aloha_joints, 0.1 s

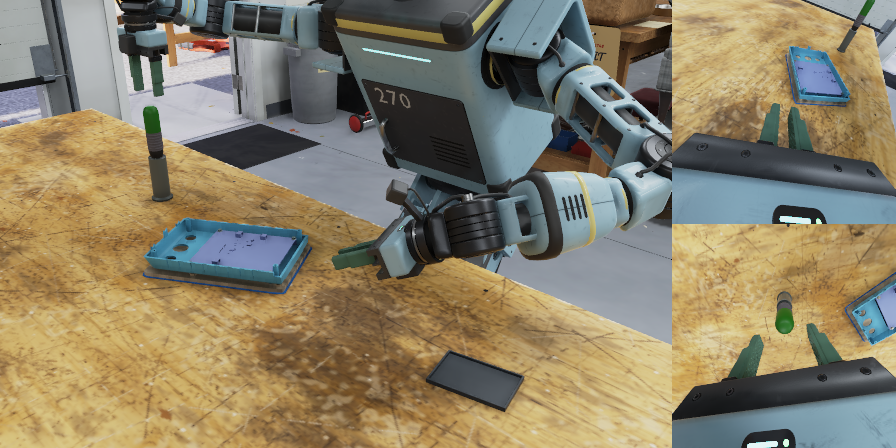R joints 119 71 -70 102 94 -110 29, 467 -429 254, 0 -1 -100, -6 100 -1, 62. L joints 77 64 -58 100 -51 42 -67, 544 228 125, 31 -85 -42, -94 -34 0, 13. Torso joints 376. Base. Camera 1156 832 597, -63 -64 -44, -71 71 -1
[1.341, 1.119, -1.018, 1.744, -0.893, 0.738, -1.178, 0.12, 2.080, 1.231, -1.218, 1.782, 1.640, -1.912, 0.503, 0.56, 0.376, 0.000, 0.000, 0.000]

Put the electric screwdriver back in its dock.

done
